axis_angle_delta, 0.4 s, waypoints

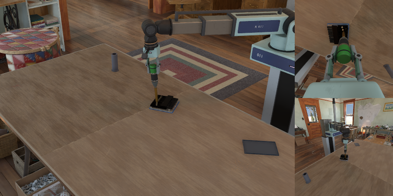R 654 -351 212, -7 6 -100, 50 -86 -8, 35. Base. Camera 1782 924 1040, -56 -66 -50, -76 65 -1

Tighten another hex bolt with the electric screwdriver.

position: -0.7 0.7 -0.3; rotation: -0.69 -0.72 0.02 2.6; gripper: 2.0
